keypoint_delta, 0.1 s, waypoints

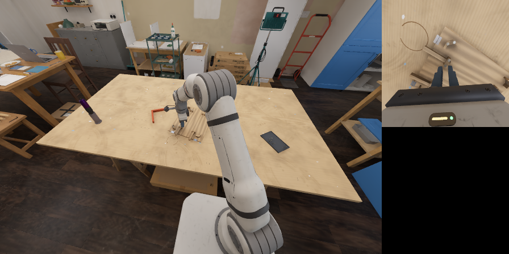R -58 622 586, -1 100 1, -24 -1 97, 13. Base. Head 10 48. Camera 675, 0 74 67, 100 0 0

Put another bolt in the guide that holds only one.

R502509501496500499496500499 B501500500 E498500
